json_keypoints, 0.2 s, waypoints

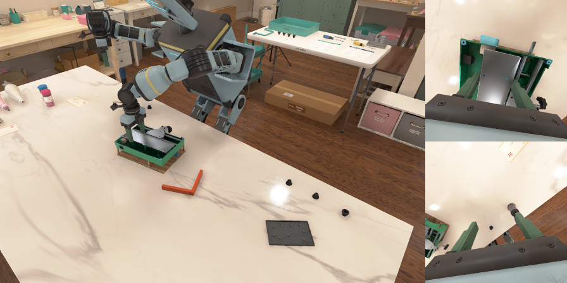R 400 -334 273, 1 1 -100, -51 -86 -1, 82. L 562 93 87, 0 0 -100, -98 -21 0, 67. Base. Camera 1116 1015 827, -61 -52 -60, -65 76 1
{"right": {"points": [399.4, -334.3, 393.0, 426.3, -289.6, 273.5, 374.5, -377.7, 272.5]}, "left": {"points": [561.8, 92.4, 207.3, 519.3, 83.8, 87.2, 604.6, 101.9, 87.4]}, "base": [0.0, 0.0, 0.000]}

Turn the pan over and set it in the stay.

{"right": {"points": [399.4, -334.4, 392.9, 426.3, -289.7, 273.4, 374.5, -377.7, 272.5]}, "left": {"points": [561.2, 95.0, 205.3, 511.8, 83.1, 85.4, 610.8, 104.1, 85.2]}, "base": [-0.4, 0.1, 0.000]}
